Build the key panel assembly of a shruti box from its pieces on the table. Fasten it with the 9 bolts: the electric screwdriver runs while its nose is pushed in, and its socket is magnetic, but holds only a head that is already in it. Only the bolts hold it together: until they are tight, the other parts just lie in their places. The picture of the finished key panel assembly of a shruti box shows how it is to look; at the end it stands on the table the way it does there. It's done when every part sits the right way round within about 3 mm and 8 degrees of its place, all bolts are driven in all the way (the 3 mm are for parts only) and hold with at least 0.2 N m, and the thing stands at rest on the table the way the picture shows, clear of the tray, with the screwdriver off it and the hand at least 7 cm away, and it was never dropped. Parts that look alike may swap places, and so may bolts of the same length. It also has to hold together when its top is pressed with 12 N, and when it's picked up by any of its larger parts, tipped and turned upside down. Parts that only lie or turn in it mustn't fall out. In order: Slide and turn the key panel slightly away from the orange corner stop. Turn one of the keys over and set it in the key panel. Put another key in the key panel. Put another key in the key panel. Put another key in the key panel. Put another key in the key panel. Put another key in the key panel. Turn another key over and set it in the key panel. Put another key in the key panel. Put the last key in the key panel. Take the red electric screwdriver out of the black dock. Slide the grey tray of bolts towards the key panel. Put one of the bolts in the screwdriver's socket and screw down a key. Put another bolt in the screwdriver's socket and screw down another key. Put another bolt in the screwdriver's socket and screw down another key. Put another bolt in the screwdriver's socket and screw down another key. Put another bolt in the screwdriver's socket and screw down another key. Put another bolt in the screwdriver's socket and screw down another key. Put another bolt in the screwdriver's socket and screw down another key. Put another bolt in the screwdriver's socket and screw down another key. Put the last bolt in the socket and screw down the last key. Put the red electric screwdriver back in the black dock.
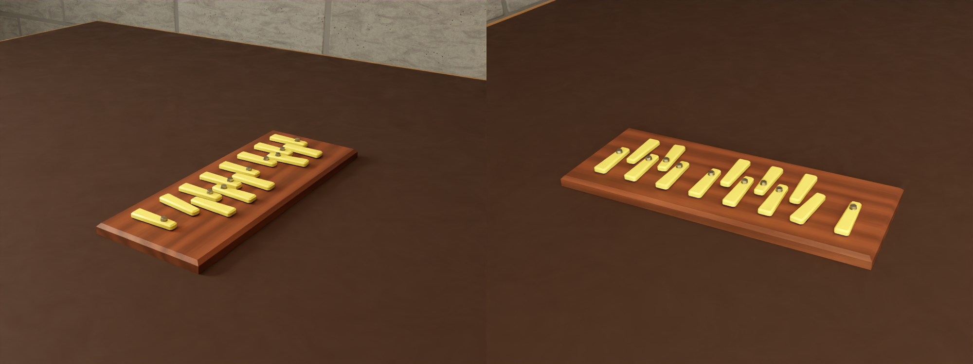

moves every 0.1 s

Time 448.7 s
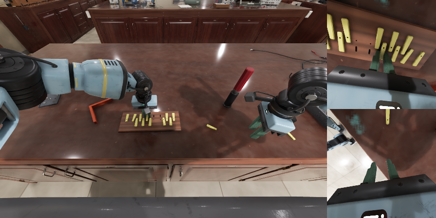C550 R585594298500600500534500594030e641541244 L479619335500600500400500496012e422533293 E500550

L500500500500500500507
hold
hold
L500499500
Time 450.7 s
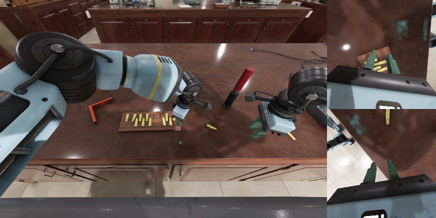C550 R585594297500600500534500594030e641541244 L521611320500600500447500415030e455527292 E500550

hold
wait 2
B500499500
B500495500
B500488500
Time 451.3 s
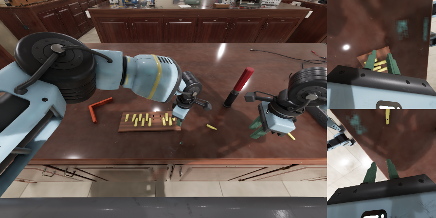C550 R586594297500600500534500594030e642541244 L521611320500600500447500415030e456527293 E500550

B500481500
B500476500
B500472500
B500468500
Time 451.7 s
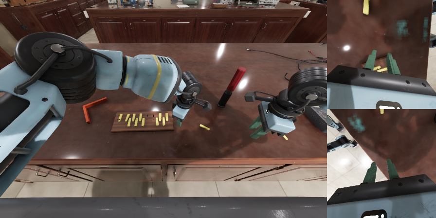C550 R585594297500600500534500594030e643541244 L521611320500600500447500415030e457527293 E500550

B501466500
B501466500
B500466500
B500468501
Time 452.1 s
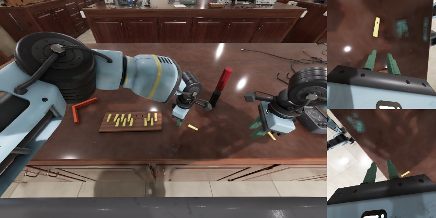C550 R585594297500600500534500594030e641541244 L521611320500600500447500415030e455527292 E500550

B500471501
B500476500
B500481500
B500487500
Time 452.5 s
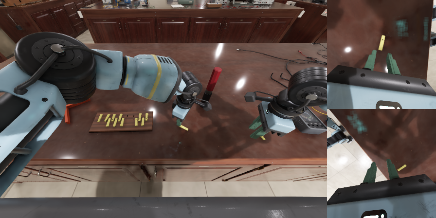C550 R585594297499600500534500594030e641541244 L521611320500600500447500415030e455527292 E500550

B500493500
hold
hold
hold
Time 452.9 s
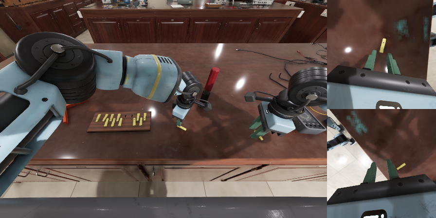C550 R585594297500600500534500594030e641541244 L521611320500600500447500415030e455527293 E500550

hold
hold
hold
hold
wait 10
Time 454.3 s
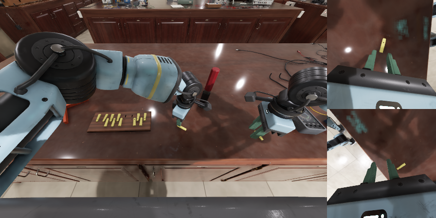C550 R585594297500600500534500594030e641541244 L521611320500600500447500415030e455527293 E500550

L500502500
L500507499
L500512499
L500515499500499500500
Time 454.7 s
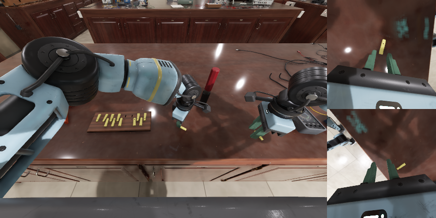C550 R585594297500600500534500594030e641541244 L521615320500600500447500415030e456529293 E500550

L500515500
L500514500
L501512500
L501509500
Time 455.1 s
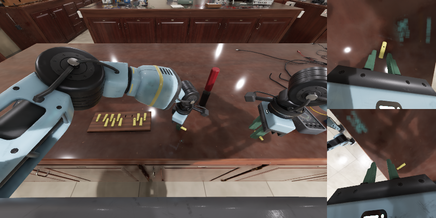C550 R585594297500600500534500594030e641541244 L521621320500600500448500415030e457533293 E500550

L500506499
hold
hold
L500500501500500500495
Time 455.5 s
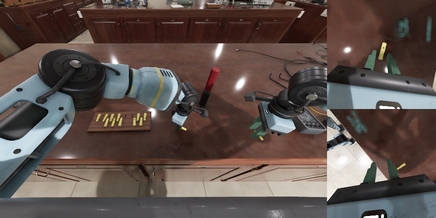C550 R585594297500600500534500594030e641541244 L521622320500600500448500415030e457534293 E500550

hold
L500500500500500500495
hold
L500500500500500500495
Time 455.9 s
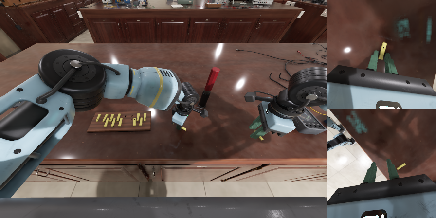C550 R585594297500600500534500594030e641541244 L521622320500600500448500415020e457534293 E500550

hold
L500500500500500500495
hold
L500500500500500500497
hold
L500500500500500500497
L500500500500500500497
L500500500500500500497
L500500500500500500497
L500500500500500500497
L500500500500500500497
L500500500500500500497
L500500500500500500497
L500500500500500500497
L500500500500500500497
L500500500500500500497
L500495500500500500497
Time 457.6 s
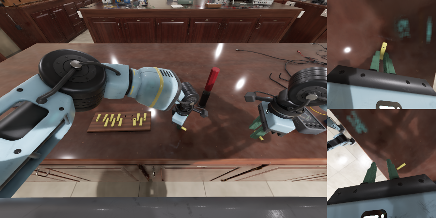C550 R585594297500600500534500594030e641541244 L521622320500600500448500415012e457534293 E500550

L500488500500500500497
L495482501500502500497
L488479503500506500497
L476482506500511500505
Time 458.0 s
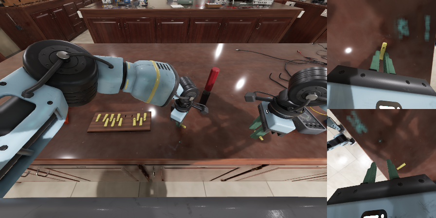C550 R585594297500600500534500594030e641541244 L520616320500600500446500416012e453529293 E500550

L463489509500516500500
L455495511500519500500e461491502
Re500500500 L452498511499521500500
L452500512499522501500
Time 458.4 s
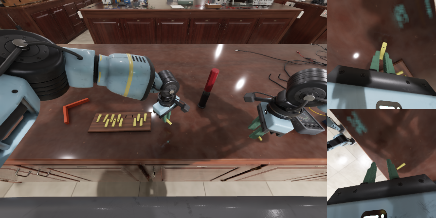C550 R585595298500600500534500594030e641541245 L501612325501600501424501435012e437526294 E500550

L451502511500521501500
L454498512500520500500e463496495
L455500510500520500500
L459500510500518500500
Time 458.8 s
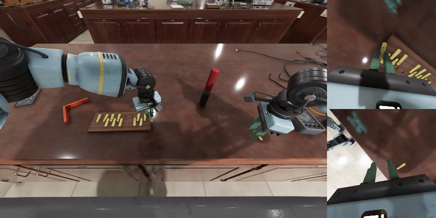C550 R585595298500600500534500594030e641541245 L481612330500600500408501461012e421526292 E500550

L463501509500517501500
L468501509500515501500
L471502507500513500500
L474503506500511500500
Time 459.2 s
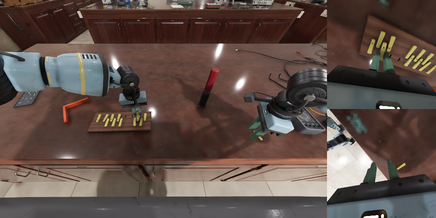C550 R585595298500600500534500594030e641541245 L468613333500600500402500481012e410528290 E500550

L478505506500510500500
L484507505500507500500
L491510502500504500500
L496511500500502501500
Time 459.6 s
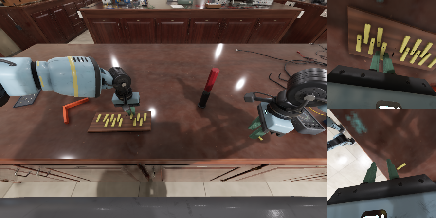C550 R585595298500600500534500594030e641541245 L459615335500600500400500494012e406531288 E500550

L499510500
L501506500
hold
hold
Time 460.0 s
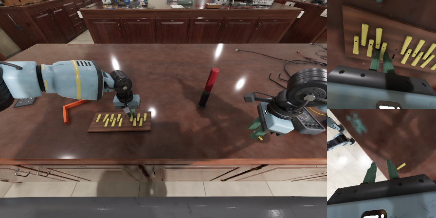C550 R585595298500600500534500594030e641541245 L459619335500600500400499495012e406532289 E500550

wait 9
L499500501
L499501501
L500502501
L500503500e502498501
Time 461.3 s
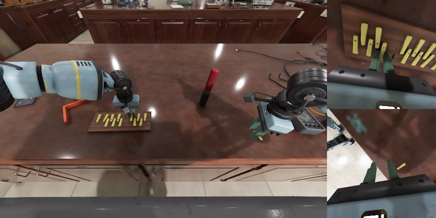C550 R585595298500600500534500594030e641541245 L458619335500600500400499495012e406532289 E500550

L500503500
L500503500
R500500501 L500500500
hold
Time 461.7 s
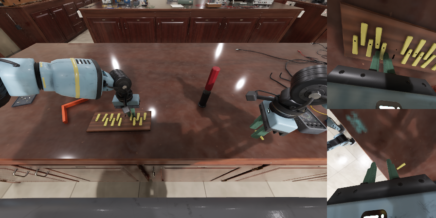C550 R585593297500600500534500594030e641541244 L458618335499600500400499495012e407530289 E500550

hold
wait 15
L500500500500500500514
L500500500500500499507
hold
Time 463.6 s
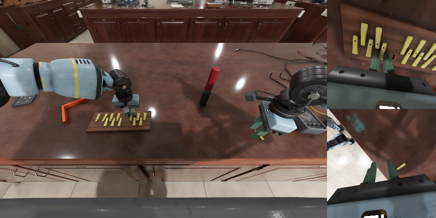C550 R585593297500600500534500594030e641541244 L458618335500600500400500495012e406530288 E500550

L500500500500500500500
hold
hold
R501500500500498500500 L500497500
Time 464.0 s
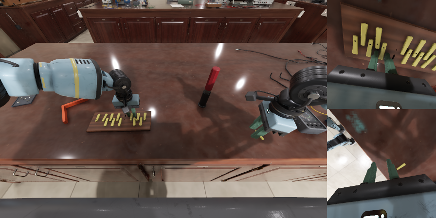C550 R585593297500600500534500594030e641541244 L458618335500600500400500495019e406530288 E500550

R503502501500493500500 L500490500
R506504503500487500500 L498484498500499500511
R510506504500480500500 L492479492500496500500
R513507506500475500500 L484478484500493500500
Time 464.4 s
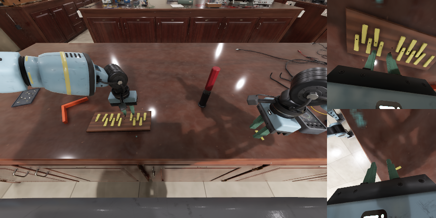C550 R589595299500600500511501599030e642541243 L456610332500600500400500491030e404526286 E500550

R515508507500469500500 L475480476500489500500
R516510508500465500500 L469483470500485500500
R518511508500464500500e502499494 L466485467500484500500e463485472
R518510508501464500500 L466487466499484500500
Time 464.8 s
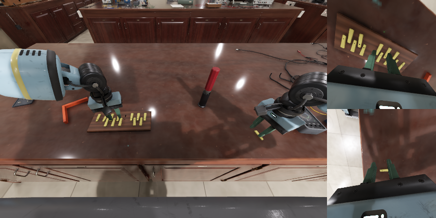C550 R596601303500600500461500592030e643544241 L443604320500600501405500470030e389521277 E500550

R518510508501463500500 L466487467499484500500e460502465
R518511507500463500500e501502498 L465488466499484500500e459513462
R518508509500463500500 L466485467499484500500e462514459
R518508509500463500500 L468485470500485500500
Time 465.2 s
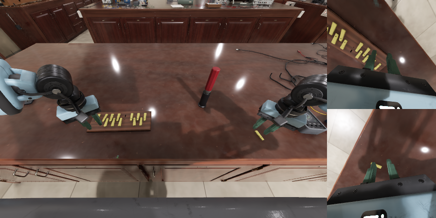C550 R604604306499600500418500557030e643542240 L428597305501600500415501448030e372522260 E500550

R518511508500463500500e500500500 L472489473500487501500
R517509508501465500500 L478490478499489501500e481510470
R516509507501468499500 L483493484499492500500
R514508506500472499500e499500501 L488496489499495500500
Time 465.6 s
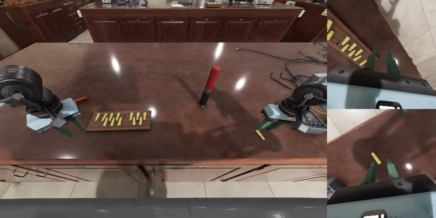C550 R611607309500600500401500511030e643543239 L419593296500600500423501436030e363526246 E500550

R511505506500476500500 Le496503493
R509506505500481500500e499499501 L499500499500499500500
R507506502500486500500 Le499505500
R505500503501490500500
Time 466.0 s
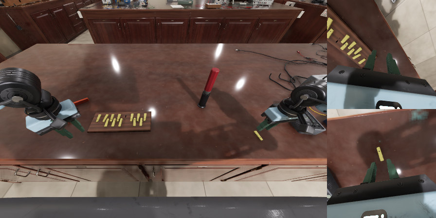C550 R615612311499600500401499485030e643545240 L419595296500600500424500435030e362529244 E500550

R502504500
hold
hold
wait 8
R500501500
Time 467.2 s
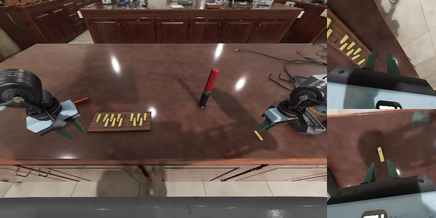C550 R615612311500600500402500482030e643545240 L419595296500600500424500435030e362529244 E500550

R500505500
R500510500
R499514500500499500500
R499516500
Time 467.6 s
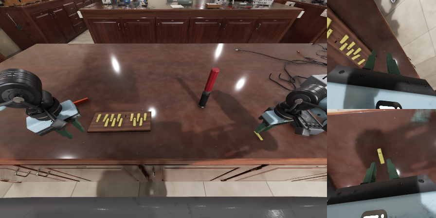C550 R615617311500600500402500482030e643546241 L419595296500600500424500435030e362529244 E500550

R499514500
R500512500
R500509500
R500507499
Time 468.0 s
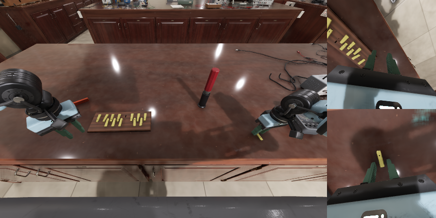C550 R615621311500600500402500482030e642547242 L419595296500600500424500435030e362529244 E500550

hold
R500501500
R500500500500500500495
hold
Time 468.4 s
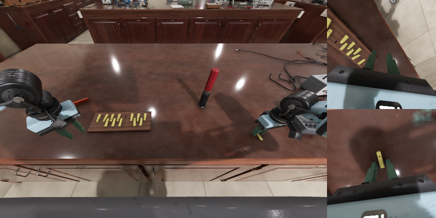C550 R615622311500600500402500482025e642548242 L419595296500600500424500435030e362529244 E500550

R500500500500500500495
hold
R500500500500500500495
hold
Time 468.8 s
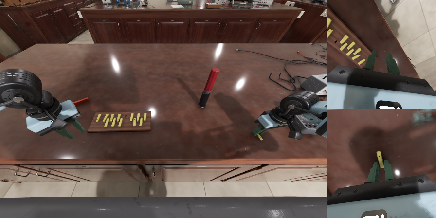C550 R615622311500600500402500482016e642548242 L419595296500600500424500435030e362529244 E500550

R500500500500500500495
hold
R500500500500500500496
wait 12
R500497500
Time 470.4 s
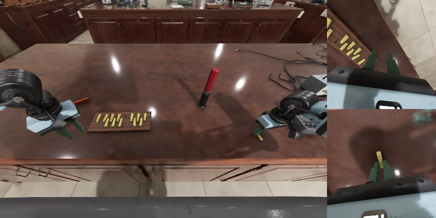C550 R615622311500600500402500482012e642548242 L419595296500600500424500435030e362529244 E500550

R500490500
R496483501
R487479503
R475481505500501500500
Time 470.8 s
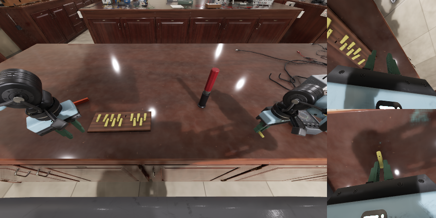C550 R611615312500600500402500482012e642547242 L419595296500600500424500435030e362529244 E500550

R462487507
R453494509499501500500
R449498510499502500500e484502532
R448499510500502500500
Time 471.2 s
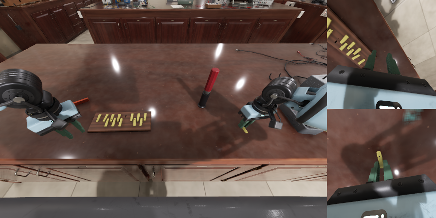C550 R591612316500600499401500484012e637548253 L419595296500600500424500435030e362530244 E500550

R448499510
R448500510500502500500
R448500510
R448501510500502501500
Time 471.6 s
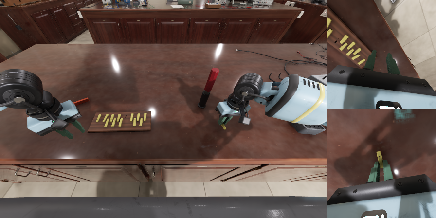C550 R571612320500600499401500486012e627550267 L419595296500600500424500435030e362529245 E500550

R449501509e469502531
R449500509501501500500
R449499509501502500500
R448500509
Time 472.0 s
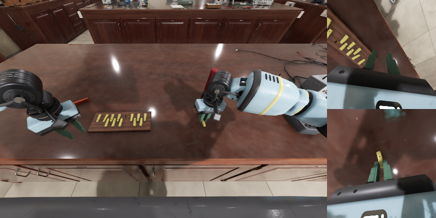C550 R548612323500600500401500489012e612552280 L419595296500600500424500435030e362530245 E500550

R448500510500502500500
R448500510
R449500510500501501500
R449500510500502501500
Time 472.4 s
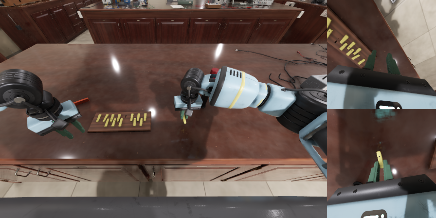C550 R523612328500600499400499492012e593554290 L419595296500600500424500435030e362529245 E500550

R449499510501502500500
R448499511501501500500
R448500510501501500500
R451500509501502500500
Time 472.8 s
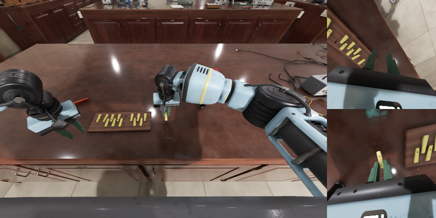C550 R503612332500600499400500494012e571554295 L419595296500600500424500435030e362529245 E500550

R458499508
R466499507500501501500
R474500505
R483500503
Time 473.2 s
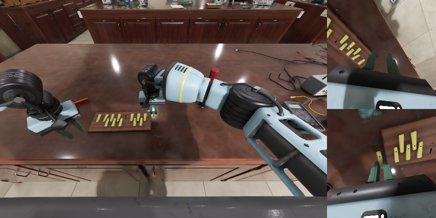C550 R487612335499600499400499496012e554553295 L419595296500600500424500435030e362529245 E500550

R492500502501500500500
hold
hold
hold
hold
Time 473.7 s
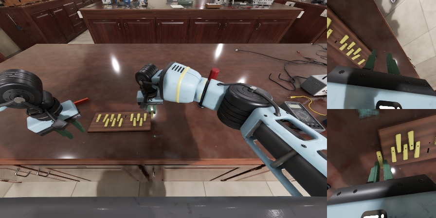C550 R486612335500600500400500496012e551553294 L419595296500600500424500435030e362530245 E500550

B500503500
B500509500
B500516500
B500522500
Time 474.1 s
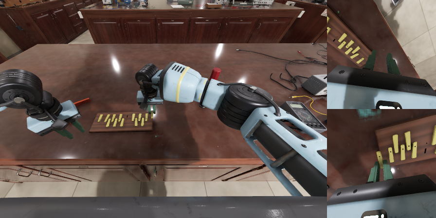C550 R486612335499600500400499496012e551553294 L418595296500600500424500435030e361529244 E500550

B500527500
B500530500
B500533500
B500534500
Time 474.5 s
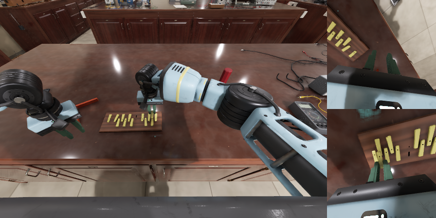C550 R486612335499600500400499496012e551553294 L419595296500600500424500435030e362530244 E500550

B500534500
B500532500
B500529500
B500525500
